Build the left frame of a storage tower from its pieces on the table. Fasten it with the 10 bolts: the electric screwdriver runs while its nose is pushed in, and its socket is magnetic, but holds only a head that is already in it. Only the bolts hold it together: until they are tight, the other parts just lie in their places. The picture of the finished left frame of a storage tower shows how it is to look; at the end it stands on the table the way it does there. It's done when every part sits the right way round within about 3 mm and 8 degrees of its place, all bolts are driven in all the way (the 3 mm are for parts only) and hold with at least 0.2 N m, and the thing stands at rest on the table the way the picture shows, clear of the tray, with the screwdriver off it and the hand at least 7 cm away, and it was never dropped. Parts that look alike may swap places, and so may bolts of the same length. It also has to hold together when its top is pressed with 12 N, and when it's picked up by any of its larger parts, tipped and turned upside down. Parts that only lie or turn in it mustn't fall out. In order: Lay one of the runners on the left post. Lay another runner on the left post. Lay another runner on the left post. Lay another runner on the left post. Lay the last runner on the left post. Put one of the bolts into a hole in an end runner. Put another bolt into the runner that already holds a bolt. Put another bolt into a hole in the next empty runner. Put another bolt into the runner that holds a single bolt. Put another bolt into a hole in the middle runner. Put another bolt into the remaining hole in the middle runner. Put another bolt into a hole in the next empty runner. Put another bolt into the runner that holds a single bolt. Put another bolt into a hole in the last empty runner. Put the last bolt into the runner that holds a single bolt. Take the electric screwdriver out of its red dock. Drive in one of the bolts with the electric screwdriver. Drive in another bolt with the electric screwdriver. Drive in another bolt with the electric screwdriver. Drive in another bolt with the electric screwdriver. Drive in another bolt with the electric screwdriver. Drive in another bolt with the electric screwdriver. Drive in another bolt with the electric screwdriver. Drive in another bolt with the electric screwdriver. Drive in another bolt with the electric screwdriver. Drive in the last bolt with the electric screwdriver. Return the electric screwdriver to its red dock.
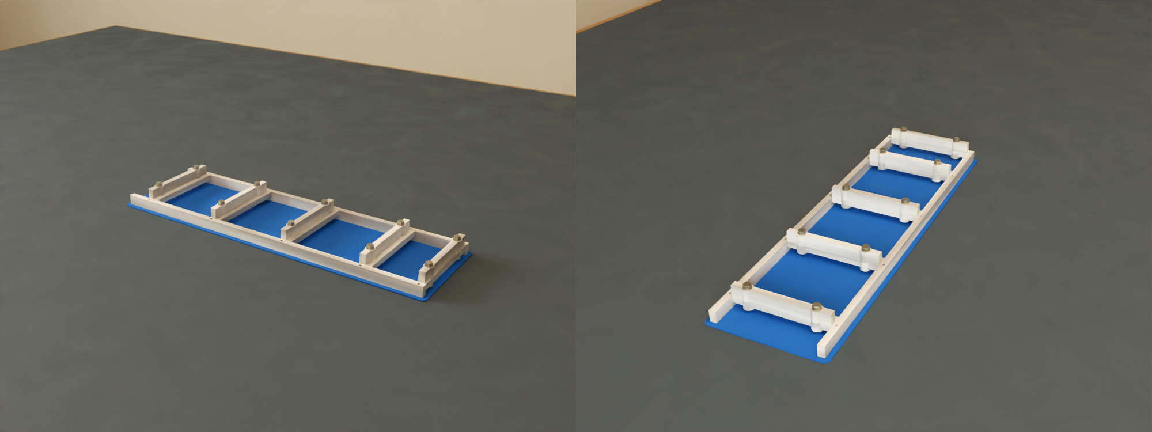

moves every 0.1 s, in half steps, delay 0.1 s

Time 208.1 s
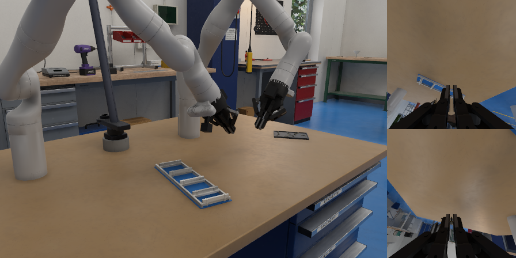C515 R531569502548576544419520555006e438460435 L561568520456584468582524448006e547442562

R474502566464458488500 L561518587537464510500e524520484
R474504560466456490500 L564518590537462507500
R472504556467456491500 L561520590537464507500
R469504545467454491500 L561520590538464506500
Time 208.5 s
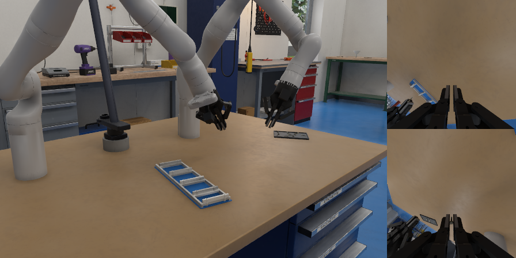C515 R526570516541583538409537519006e441454451 L574572538457588480590539481006e552446560

R467504535469454492500 L559520592537462505500
R465504525471454492500 L559518592537462502500e533534482
R464504518472452495500 L558518596537462502500
R462506511472450495500 L558518590537462499500
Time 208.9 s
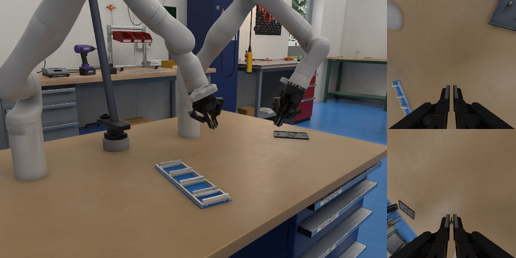C515 R519570522535588532412542479006e441451461 L587576558459591492589542518006e559452558

R462504508473450497500 L559518592538462497500
R462506505474452498500 L559520586535462498500
R463506507476450499500 L561520590534462496500e545554487
R461506504476448499500 L561520590535462495500
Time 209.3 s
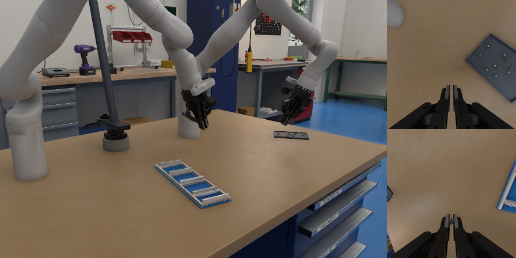C515 R511571524527593525428537441006e441450463 L600580578460592504579532552006e568461556

R459506497477448501500 L558522585535464492500
R457508487477450501500 L553526580532466492500
R455510477479450502500 L546528574527470492500
R452514469480448503500 L537530560522476494500
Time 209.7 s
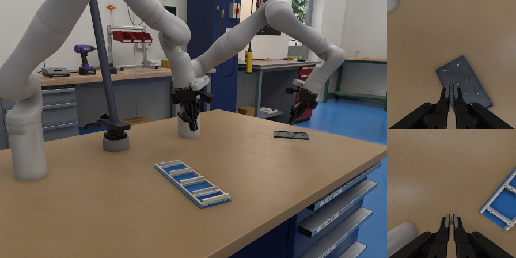C515 R502572523518597518457524413006e442451462 L612585596462591516562512577006e578473555

R451516459482446505500 L530528547518482492500
R450518451483446506500 L522524532513488495500
R452516443485448505500 L513520521508492497500
R453518442486450506500 L507518510
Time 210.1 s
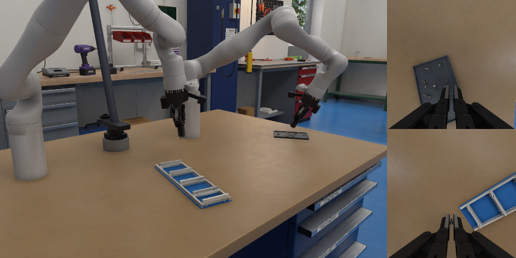C515 R492576514510599511495511401006e441452456 L618590605463590522552501585006e584482557

R457522446487452507500 L503512503
R462526453489458509500 L501506499
R466528463490466507500
R475526471493474504500
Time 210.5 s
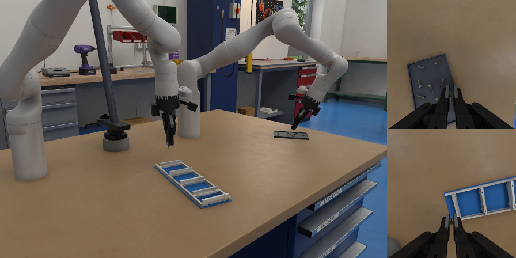C515 R483580504502600504528504404006e440455448 L619592606463590522552500586006e586485557

R482526478494482503500
R491522486497490503500
R497520494499496501500
R499514499500498500500
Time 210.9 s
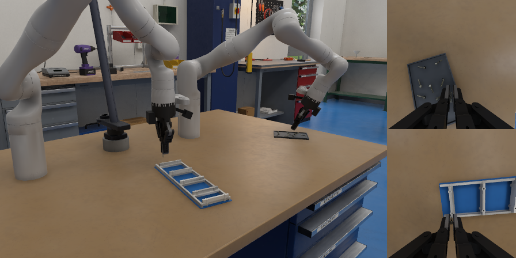C515 R480586500500600502539502408006e442458446 L619592606463590523552500586006e585485557

R499510501
hold
hold
hold
